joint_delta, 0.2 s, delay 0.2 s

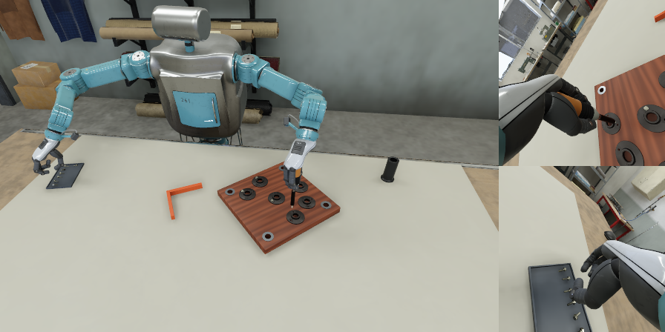R joints 81 71 -72 101 44 -69 70, 594 -460 806, 5 -2 -100, 83 -55 6, 8, tips 18 31 106, 18 64 108, 6 44 74. L joints 88 59 -48 68 77 -74 -20, 653 475 923, 5 9 -99, -94 35 -1, 20, tips 16 -22 125, 25 -60 126, 6 -56 125. Torso joints 163. Base. Camera 1351 481 1550, -76 -16 -63, -18 98 -3

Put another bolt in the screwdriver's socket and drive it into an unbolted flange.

R499501500501500501500501t500500500i500500500m500500499 L482503502494502517489485t502485497i498511496m500504499
